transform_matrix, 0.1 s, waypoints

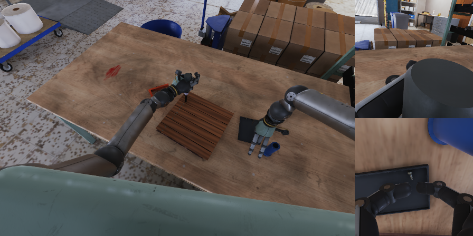R 503 -340 25, -5 2 -100, -98 19 6, 5, tips 0 -12 129, 23 103 129, 0 10 131, -23 103 129. L 740 -6 192, 77 -64 3, -64 -77 3, 0, tips 0 -1 138, 23 31 53, 0 17 78, -23 34 48. Base. Camera 122 7 768, 51 7 -86, 14 -99 0
right matrix: -0.190 -0.980 -0.053 0.503 -0.982 0.189 0.017 -0.340 -0.007 0.055 -0.998 0.025; gripper: 0.005; thumb: 0.000 -0.012 0.129; index: 0.023 0.103 0.129; middle: 0.000 0.010 0.131; ring: -0.023 0.103 0.129
left matrix: -0.005 -0.640 0.768 0.740 0.037 -0.768 -0.639 -0.006 0.999 0.025 0.028 0.192; gripper: 0.000; thumb: 0.000 -0.001 0.138; index: 0.023 0.031 0.053; middle: 0.000 0.017 0.078; ring: -0.023 0.034 0.048
base: 0.000 0.000 0.000

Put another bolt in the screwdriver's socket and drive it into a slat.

right matrix: -0.203 -0.978 -0.052 0.504 -0.979 0.202 0.015 -0.341 -0.004 0.054 -0.999 0.019; gripper: 0.006; thumb: 0.000 -0.013 0.129; middle: 0.000 0.011 0.131
left matrix: -0.013 -0.642 0.767 0.740 0.041 -0.766 -0.641 -0.006 0.999 0.023 0.036 0.186; thumb: 0.000 -0.015 0.131; index: 0.021 -0.010 0.020; middle: 0.002 -0.011 0.021; ring: -0.021 -0.012 0.019
base: 0.000 0.000 0.001
